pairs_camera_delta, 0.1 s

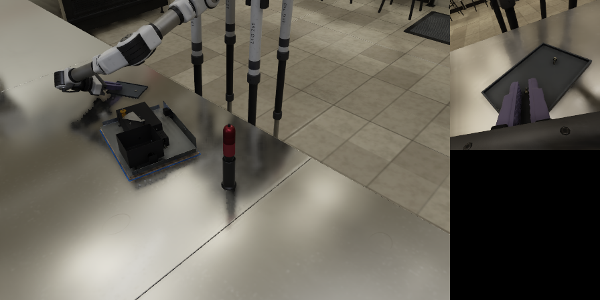R -452 -268 1620, 75 0 66, 56 53 -64, 12. Base. Camera 856, 0 -77 -64

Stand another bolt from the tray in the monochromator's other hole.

position x=+0 y=+2 z=+2 | base forward=+0 left=+0 turn_left=+0.0
